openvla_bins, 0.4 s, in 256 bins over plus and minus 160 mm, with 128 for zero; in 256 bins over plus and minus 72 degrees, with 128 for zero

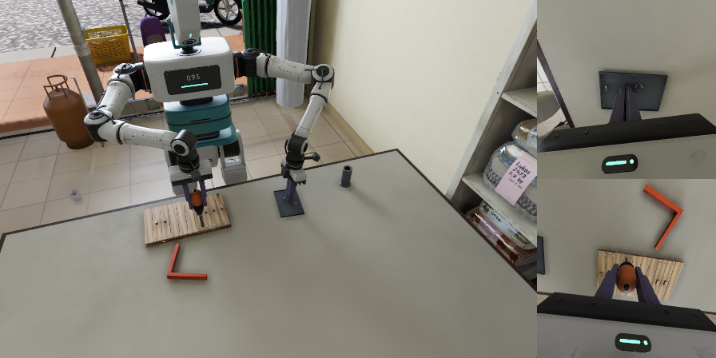R -246 85 1197, 2 75 66, -96 21 -21, 38. L 86 76 1400, -7 77 64, 38 61 -70, 2. Base. Camera 1761, -2 -75 -66

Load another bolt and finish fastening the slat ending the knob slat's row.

129 129 127 128 128 128 55 128 128 128 128 128 128 0 128 128 128
